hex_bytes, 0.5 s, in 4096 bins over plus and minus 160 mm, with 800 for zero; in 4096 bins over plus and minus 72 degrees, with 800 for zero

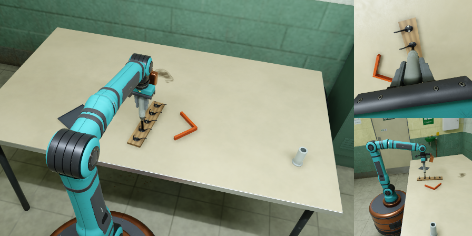R -101 1034 1105, 1 100 0, -94 0 34, 30. Base. Camera 1199, 4 71 71, 100 -5 0

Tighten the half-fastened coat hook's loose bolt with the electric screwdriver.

7507FB7AD7F88887FEFD0800800800
